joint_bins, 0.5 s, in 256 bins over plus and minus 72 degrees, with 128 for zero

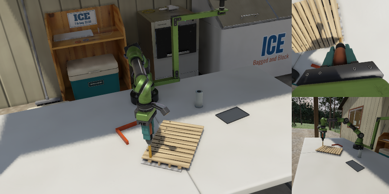R joints 23 49 21 53 -44 95 93, 546 -125 914, 1 1 -100, 79 -62 0, 33. Camera 1477 -346 1622, -85 20 -49, 27 96 -8

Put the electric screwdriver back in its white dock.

130 104 130 170 134 85 158 0
